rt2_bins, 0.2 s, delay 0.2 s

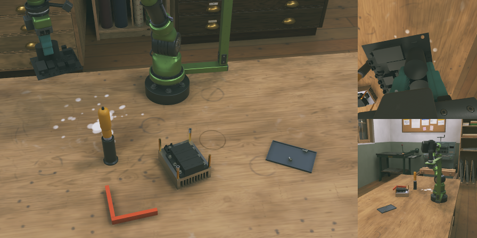R 109 -390 297, 0 0 -100, -95 -30 0, 34. Camera 1372 -139 1070, -74 10 -66, 13 99 0

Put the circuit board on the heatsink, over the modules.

0 148 148 135 127 129 157 201
